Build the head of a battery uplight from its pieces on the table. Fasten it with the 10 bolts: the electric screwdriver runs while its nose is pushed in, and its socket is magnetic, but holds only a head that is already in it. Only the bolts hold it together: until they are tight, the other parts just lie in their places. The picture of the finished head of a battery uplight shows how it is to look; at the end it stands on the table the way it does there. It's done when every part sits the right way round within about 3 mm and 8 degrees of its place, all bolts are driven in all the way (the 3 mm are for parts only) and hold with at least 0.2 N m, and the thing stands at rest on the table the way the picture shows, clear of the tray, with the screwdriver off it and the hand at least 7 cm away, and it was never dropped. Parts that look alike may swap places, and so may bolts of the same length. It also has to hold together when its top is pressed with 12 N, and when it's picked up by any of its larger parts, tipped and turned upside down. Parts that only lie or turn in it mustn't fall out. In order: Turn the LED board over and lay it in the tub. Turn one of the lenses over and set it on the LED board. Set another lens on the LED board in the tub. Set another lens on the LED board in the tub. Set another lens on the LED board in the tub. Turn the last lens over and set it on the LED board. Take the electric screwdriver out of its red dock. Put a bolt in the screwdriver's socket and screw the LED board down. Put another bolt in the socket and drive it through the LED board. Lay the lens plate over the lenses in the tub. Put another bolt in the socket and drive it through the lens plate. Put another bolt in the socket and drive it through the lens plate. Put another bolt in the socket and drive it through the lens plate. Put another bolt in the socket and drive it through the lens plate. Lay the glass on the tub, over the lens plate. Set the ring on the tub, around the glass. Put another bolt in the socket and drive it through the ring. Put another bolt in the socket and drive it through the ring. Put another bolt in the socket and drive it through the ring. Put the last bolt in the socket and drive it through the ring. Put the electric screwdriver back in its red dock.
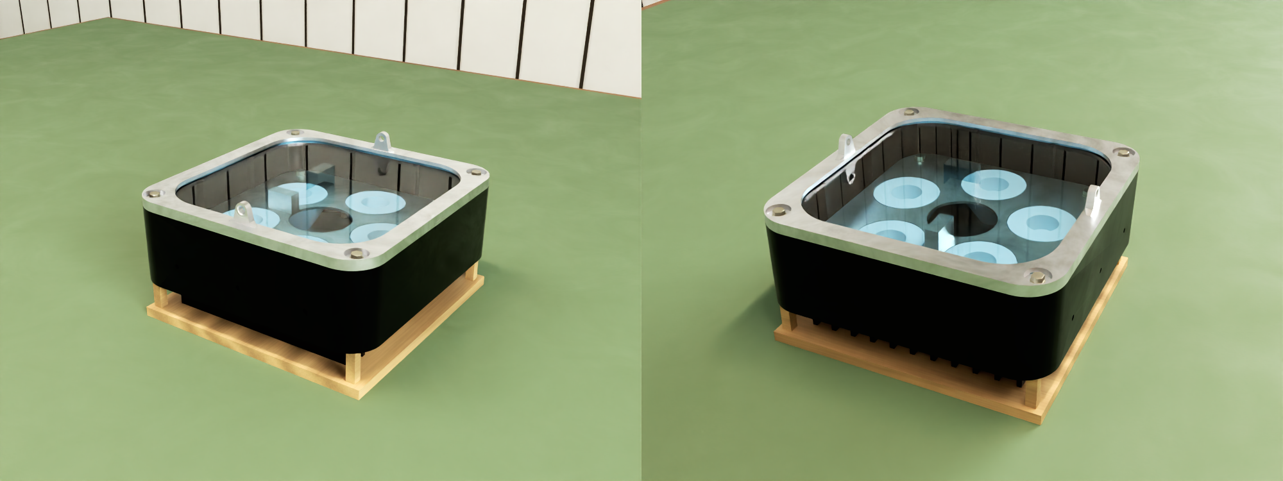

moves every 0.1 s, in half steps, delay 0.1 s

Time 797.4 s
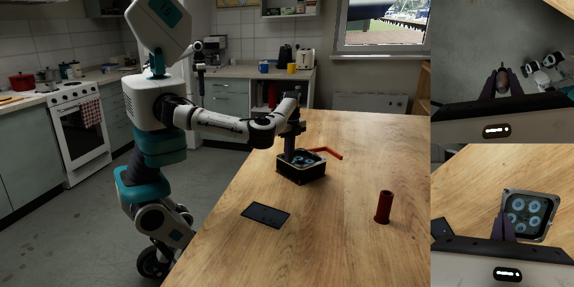C522 R572641529499600501588501548003e532583464 L478600678501600499517499401029e407561681

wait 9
R498504499501500503514
R498504499501500503512
hold
hold
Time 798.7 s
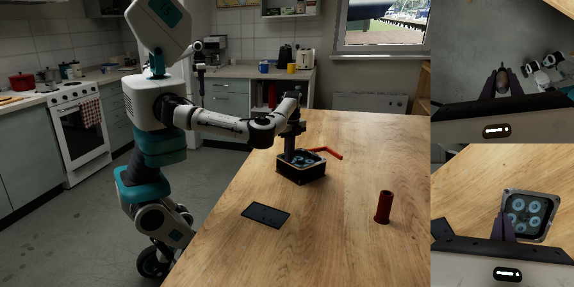C522 R572641529498600501588501548006e532583464 L478600678501600499517499401029e407561681

hold
hold
hold
hold
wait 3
